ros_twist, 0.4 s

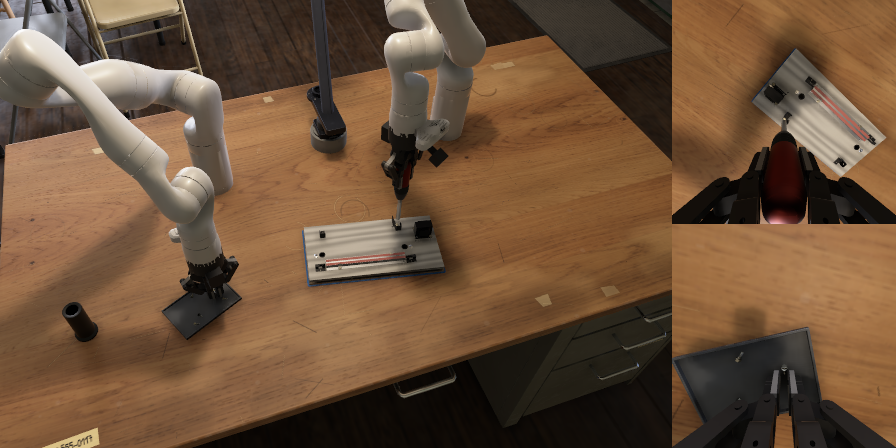R 406 -394 29, 0 0 -100, -22 97 0, 8. L 354 60 194, 2 2 -100, 50 -86 0, 32. Camera 1155 -357 1109, -60 20 -77, 31 95 0

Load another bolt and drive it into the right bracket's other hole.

right_twist: {linear: {x: 0.000, y: 0.001, z: -0.003}, angular: {x: 0.00, y: 0.00, z: 0.00}}
right_gripper: {position: 0.009}
left_twist: {linear: {x: 0.000, y: 0.000, z: 0.004}, angular: {x: 0.00, y: 0.00, z: 0.00}}
left_gripper: {position: 0.000}
